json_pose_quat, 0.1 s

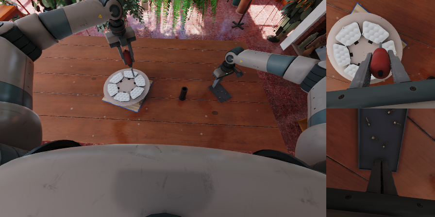R 648 -346 15, 0 0 -100, -46 89 0, 2. L 654 228 210, 0 0 -100, 49 -87 0, 36. Base. Camera 119 3 704, 43 2 -90, 5 -100 0
{"right": {"position": [0.648, -0.346, 0.015], "rotation": [0.002, -0.234, 0.972, 0.000], "gripper": 0.002}, "left": {"position": [0.654, 0.228, 0.210], "rotation": [0.002, 0.967, 0.253, -0.002], "gripper": 0.036}, "base": [0.000, 0.000, 0.000]}

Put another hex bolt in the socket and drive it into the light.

{"right": {"rotation": [0.002, -0.234, 0.972, -0.001], "gripper": 0.000}, "left": {"position": [0.654, 0.227, 0.208], "gripper": 0.000}}
